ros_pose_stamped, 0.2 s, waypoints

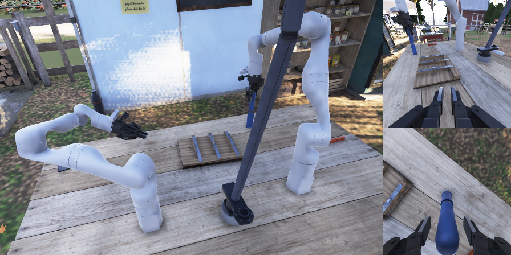R 569 -337 965, 0 -1 -100, 59 -80 1, 60. L 449 313 921, -32 -88 -36, -94 34 0, 14. Camera -545 268 1596, 81 -17 -56, -24 -97 -5
right_pose: {position: {x: 0.5689, y: -0.3372, z: 0.9648}, orientation: {x: 0.950, y: 0.313, z: -0.001, w: 0.004}}
right_gripper: {position: 0.0601}
left_pose: {position: {x: 0.4485, y: 0.3132, z: 0.9211}, orientation: {x: 0.473, y: -0.674, z: 0.326, w: 0.465}}
left_gripper: {position: 0.0140}

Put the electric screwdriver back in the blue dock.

right_pose: {position: {x: 0.5684, y: -0.3372, z: 0.9931}, orientation: {x: 0.950, y: 0.312, z: -0.001, w: 0.004}}
